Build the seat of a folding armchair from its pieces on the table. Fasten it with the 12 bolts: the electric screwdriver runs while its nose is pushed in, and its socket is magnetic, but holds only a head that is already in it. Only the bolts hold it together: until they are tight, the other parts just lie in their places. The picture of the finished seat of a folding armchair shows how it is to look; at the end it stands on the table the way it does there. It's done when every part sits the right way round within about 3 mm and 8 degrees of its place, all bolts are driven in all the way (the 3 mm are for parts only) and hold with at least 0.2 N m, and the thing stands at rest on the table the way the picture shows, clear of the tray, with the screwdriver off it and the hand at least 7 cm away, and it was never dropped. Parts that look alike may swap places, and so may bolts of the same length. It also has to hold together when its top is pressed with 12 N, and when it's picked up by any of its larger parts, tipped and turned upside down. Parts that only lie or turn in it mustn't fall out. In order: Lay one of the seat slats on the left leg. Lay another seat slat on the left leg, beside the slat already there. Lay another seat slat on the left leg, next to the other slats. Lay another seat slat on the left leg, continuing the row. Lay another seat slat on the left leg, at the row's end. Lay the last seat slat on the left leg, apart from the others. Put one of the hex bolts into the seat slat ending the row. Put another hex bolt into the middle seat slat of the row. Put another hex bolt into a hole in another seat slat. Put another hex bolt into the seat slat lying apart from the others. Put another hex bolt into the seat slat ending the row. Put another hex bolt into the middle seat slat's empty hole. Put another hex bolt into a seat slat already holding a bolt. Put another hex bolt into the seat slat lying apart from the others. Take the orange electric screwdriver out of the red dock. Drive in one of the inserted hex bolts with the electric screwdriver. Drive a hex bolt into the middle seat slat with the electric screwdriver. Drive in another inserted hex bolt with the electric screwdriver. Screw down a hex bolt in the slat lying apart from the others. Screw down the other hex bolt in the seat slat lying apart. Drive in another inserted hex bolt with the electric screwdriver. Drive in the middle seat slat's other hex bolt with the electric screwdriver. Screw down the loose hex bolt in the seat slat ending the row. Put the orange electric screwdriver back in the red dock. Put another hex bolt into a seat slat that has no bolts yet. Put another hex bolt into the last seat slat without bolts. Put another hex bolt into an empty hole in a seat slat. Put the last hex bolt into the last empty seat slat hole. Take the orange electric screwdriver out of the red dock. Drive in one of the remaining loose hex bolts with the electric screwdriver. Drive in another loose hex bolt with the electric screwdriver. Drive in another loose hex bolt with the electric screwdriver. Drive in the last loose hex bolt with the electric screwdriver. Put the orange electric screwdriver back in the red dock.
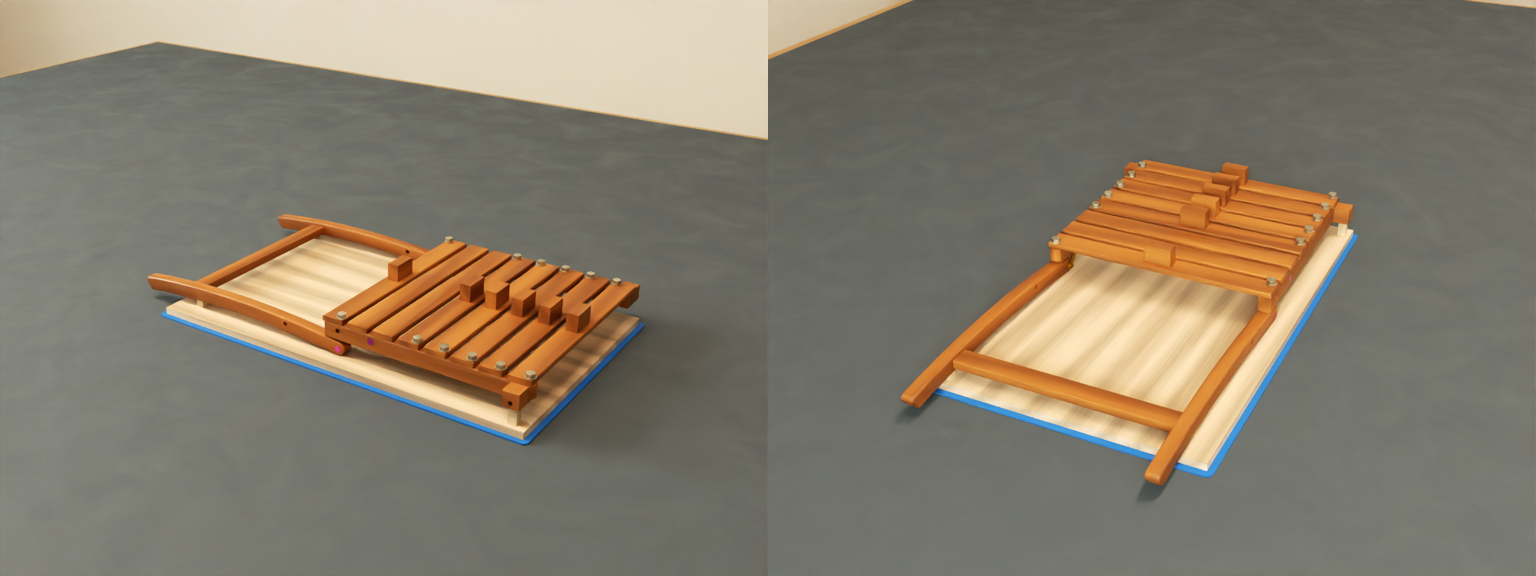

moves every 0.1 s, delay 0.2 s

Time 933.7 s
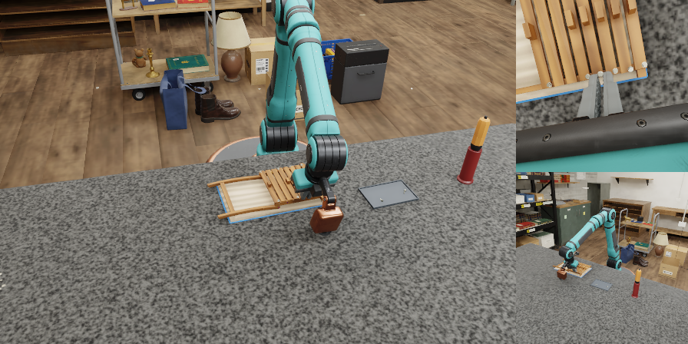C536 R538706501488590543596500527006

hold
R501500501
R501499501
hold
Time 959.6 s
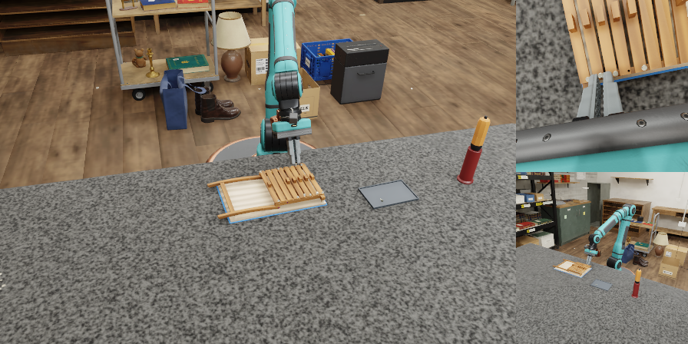C536 R533706541512589457404499473006

hold
R500500500
hold
hold
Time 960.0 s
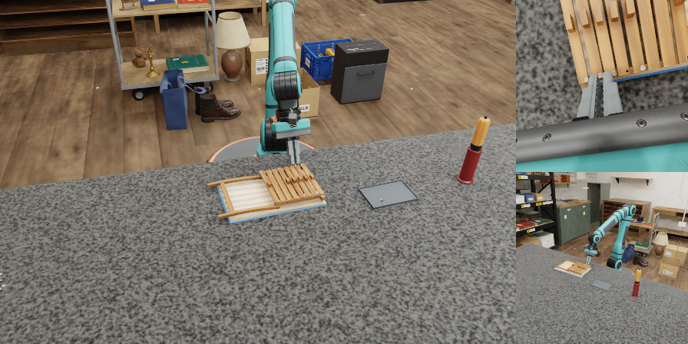C536 R533706541512589457404499473006

R500499501
hold
hold
hold
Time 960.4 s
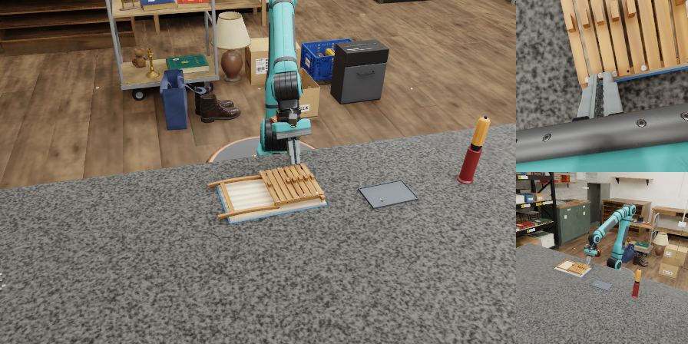C536 R533706541512589457404499473006

hold
hold
hold
R499499501
